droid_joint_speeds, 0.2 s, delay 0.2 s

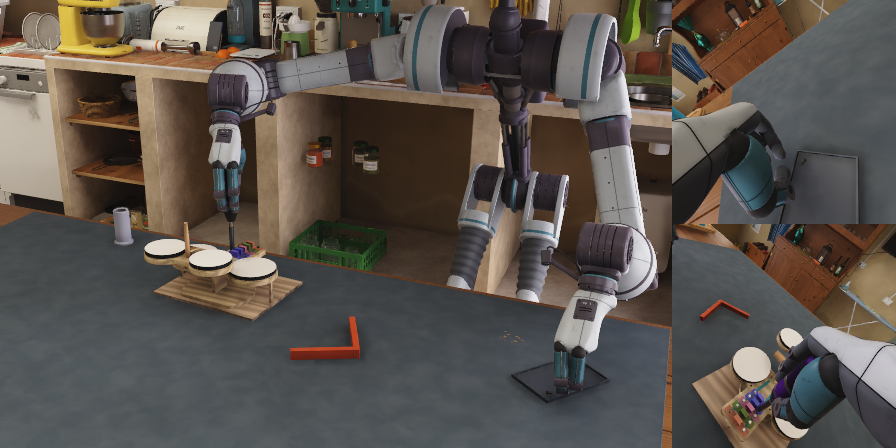R joints 36 77 -4 115 77 -61 6, 640 -457 953, 1 2 -100, 94 35 1, 24, tips 22 36 153, 34 80 155, 10 82 154. L joints 51 18 -1 99 17 -84 5, 793 325 788, 0 0 -100, -100 -3 0, 3, tips 24 -42 133, 27 -75 136, 8 -54 93. Torso joints 420. Base. Camera 2017 472 1547, -84 -41 -37, -44 90 0

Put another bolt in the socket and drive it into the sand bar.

[0.01, -0.01, -0.01, -0.01, -0.01, 0.00, -0.01, 0.92, 0.000, -0.005, 0.005, 0.000, 0.000, 0.000, 0.000, 0.000, 0.000, 0.00, 0.00, 0.00, 0.00, 0.00, 0.00, 0.00, 0.98, 0.000, 0.000, 0.000, 0.000, 0.000, 0.000, 0.000, 0.000, 0.000, 0.000, 0.000, 0.000, 0.00]
